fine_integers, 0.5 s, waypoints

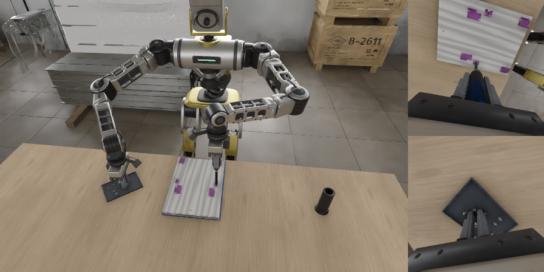R 501 -285 775, 0 0 -100, 99 12 0, 8. L 459 88 907, 0 0 -100, -100 -4 0, 31. Base. Camera 1140 176 1590, -76 -15 -63, -17 99 -3
50085,-28523,77502,20884,23454,-32,801,45932,8809,90693,22610,-21755,-12,3069,0,0,0

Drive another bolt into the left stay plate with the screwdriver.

50050,-28554,77433,20878,23439,-31,785,45919,8808,90189,22624,-21772,11,31,-13,-2,3
